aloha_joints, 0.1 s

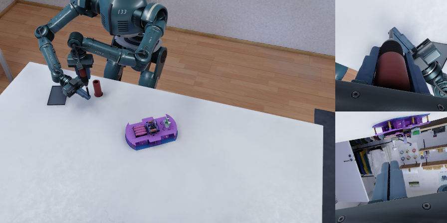R joints 62 30 -85 84 -28 29 -92, 498 68 98, 9 97 -21, -100 9 0, 1. L joints 86 18 -63 82 83 -115 88, 498 77 245, 0 0 -100, 45 -89 0, 35. Torso joints 322. Base. Camera 1404 1029 1378, -59 -32 -74, -48 88 0
[1.508, 0.313, -1.095, 1.428, 1.441, -2.010, 1.540, 0.32, 1.081, 0.517, -1.480, 1.461, -0.485, 0.503, -1.599, 0.01, 0.322, 0.000, 0.000, 0.000]

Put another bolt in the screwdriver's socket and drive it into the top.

[1.508, 0.312, -1.095, 1.425, 1.444, -2.013, 1.540, 0.00, 1.079, 0.517, -1.479, 1.459, -0.485, 0.504, -1.601, 0.13, 0.322, 0.000, 0.000, 0.000]
